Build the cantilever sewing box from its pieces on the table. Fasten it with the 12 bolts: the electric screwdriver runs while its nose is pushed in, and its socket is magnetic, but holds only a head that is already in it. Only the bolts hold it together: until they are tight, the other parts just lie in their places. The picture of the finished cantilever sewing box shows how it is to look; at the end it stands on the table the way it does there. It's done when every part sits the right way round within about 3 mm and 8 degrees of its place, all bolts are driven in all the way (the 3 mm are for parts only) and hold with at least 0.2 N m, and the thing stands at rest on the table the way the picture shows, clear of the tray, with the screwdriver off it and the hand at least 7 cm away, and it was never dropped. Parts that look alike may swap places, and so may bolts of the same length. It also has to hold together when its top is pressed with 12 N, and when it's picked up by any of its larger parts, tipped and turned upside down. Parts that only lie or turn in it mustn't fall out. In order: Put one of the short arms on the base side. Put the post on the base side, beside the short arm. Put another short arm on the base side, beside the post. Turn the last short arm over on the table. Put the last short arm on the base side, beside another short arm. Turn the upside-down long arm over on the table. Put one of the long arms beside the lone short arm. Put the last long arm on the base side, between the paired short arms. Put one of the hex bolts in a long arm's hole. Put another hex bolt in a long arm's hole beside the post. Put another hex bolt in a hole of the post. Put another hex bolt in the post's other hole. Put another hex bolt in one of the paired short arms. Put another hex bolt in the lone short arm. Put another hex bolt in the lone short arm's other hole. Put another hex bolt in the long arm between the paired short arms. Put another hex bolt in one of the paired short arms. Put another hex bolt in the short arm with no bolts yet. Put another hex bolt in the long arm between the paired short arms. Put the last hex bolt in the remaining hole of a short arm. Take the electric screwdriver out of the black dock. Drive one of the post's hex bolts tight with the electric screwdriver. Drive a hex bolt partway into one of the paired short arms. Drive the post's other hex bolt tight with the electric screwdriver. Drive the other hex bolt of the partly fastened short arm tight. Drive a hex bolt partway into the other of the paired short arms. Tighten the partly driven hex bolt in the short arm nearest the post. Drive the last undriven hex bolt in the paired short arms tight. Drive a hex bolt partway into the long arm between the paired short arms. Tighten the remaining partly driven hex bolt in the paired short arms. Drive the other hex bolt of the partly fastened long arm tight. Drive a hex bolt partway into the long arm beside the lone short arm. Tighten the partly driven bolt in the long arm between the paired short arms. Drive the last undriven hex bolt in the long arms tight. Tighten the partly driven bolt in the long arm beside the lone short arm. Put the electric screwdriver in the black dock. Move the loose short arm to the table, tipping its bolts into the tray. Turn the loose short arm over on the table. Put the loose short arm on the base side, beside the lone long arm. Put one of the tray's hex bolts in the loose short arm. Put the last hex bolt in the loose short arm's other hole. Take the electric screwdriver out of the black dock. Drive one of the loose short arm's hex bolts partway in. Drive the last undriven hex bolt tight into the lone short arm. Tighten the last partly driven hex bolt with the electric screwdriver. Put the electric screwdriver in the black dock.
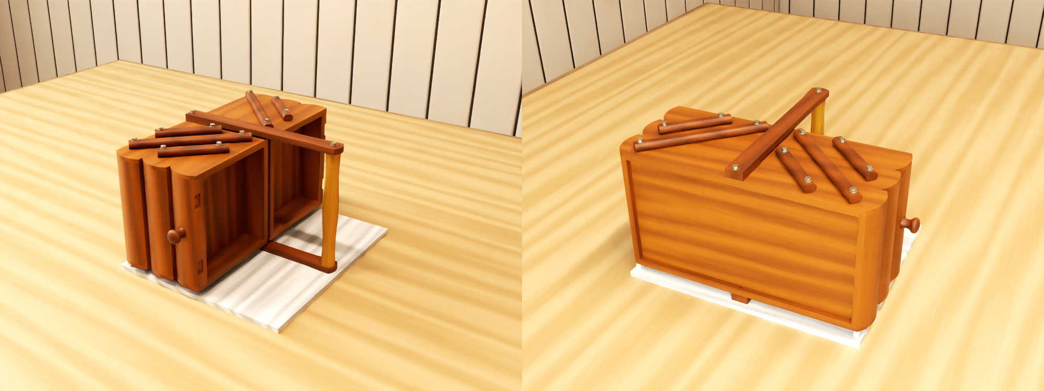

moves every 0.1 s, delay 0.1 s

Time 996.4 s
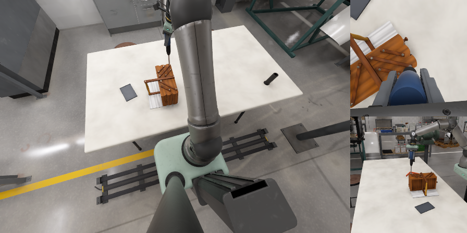C566 R487616427475597507527500596034e509537335

hold
hold
hold
hold
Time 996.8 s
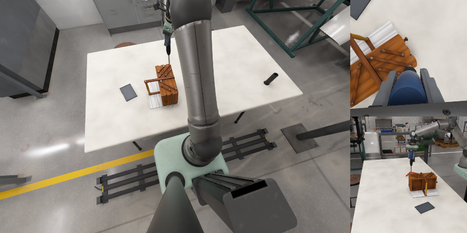C566 R487616427475596507527500596034e509537335

hold
hold
hold
hold
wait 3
